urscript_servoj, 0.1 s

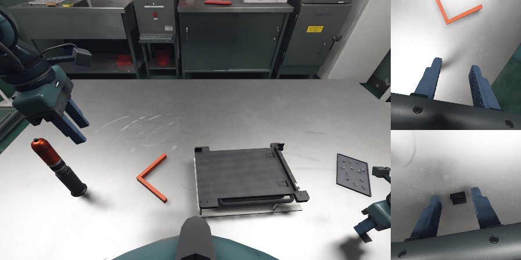R joints 50 93 -85 113 -103 58 11, 291 -458 798, 0 -1 -100, 22 -98 1, 43. L joints 90 65 -73 117 -79 95 -21, 401 247 1048, 5 -16 -99, -96 -26 0, 40. Torso joints 395. Base. Head 0 44. Camera 111 0 1327, 72 0 -69, 0 -100 0
servoj([0.8725, 1.6295, -1.4751, 1.9743, -1.7982, 1.0073, 0.1972]) # right
rq_move(154) # right
servoj([1.5680, 1.1272, -1.2826, 2.0338, -1.3772, 1.6646, -0.3671]) # left
rq_move(163) # left
set_torso([0.395])
set_base([0.000, 0.000, 0.0000])
set_head([0.0011, 0.7668])

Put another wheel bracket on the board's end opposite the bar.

servoj([0.8492, 1.5976, -1.4921, 1.9391, -1.8184, 0.9703, 0.2120]) # right
rq_move(158) # right
set_base([0.000, 0.000, -0.0002])
